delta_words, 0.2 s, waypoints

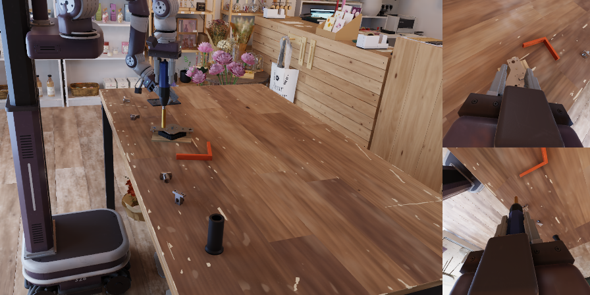R -158 355 1324, 0 100 0, 99 0 -15, 33. L -165 519 1633, 72 58 -37, -46 0 -89, 40. Base. Camera 1426, 3 40 91, 100 -7 0

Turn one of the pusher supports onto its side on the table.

R up 2 away 1 tipaway 0 close 10 L away 1 B500495500
